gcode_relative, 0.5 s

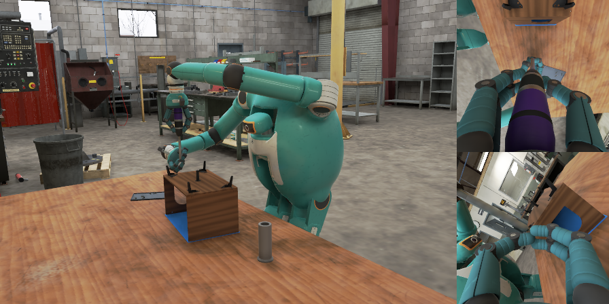R 399 -194 940, 17 98 1, 56 -9 -82, 0, tips 0 -5 128, 12 5 129, -12 4 129. L 403 -200 1078, -1 -3 -100, 98 -21 0, 21, tips 0 20 144, 12 -19 146, -12 -18 146. Base. Camera 1099 1338 1319, -51 -84 -20, -85 52 -3

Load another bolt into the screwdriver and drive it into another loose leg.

T2 G91 G1 X-0.1 Y-1.0 Z0.1 A-0.1 B0.0 C-28.8 S6.1
